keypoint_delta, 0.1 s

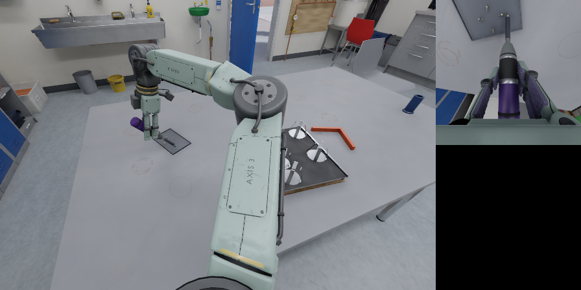R -243 413 529, -19 98 -8, 56 4 -82, 32. Base. Camera 538, 0 67 74, 100 0 0

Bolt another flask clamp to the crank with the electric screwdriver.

R476509475533505513521505534 B500500500
